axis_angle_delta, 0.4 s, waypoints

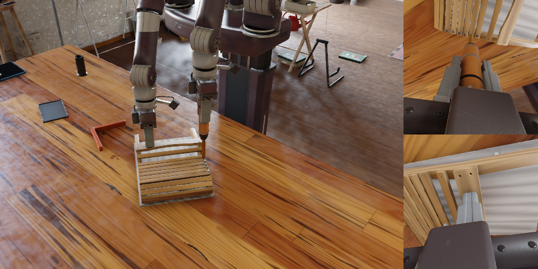R 476 83 93, 9 12 -99, -60 -79 -15, 0. L 401 247 236, 0 -1 -100, -59 -80 0, 30. Base. Camera 1098 860 825, -61 -54 -58, -67 75 0

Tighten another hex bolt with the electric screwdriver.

right position: -0.1 0.0 -0.3; gripper: 0.0
left position: 0.0 0.0 -0.5; rotation: 0.51 0.85 -0.13 0.2; gripper: 1.9
base: 0.0 0.0 0.0
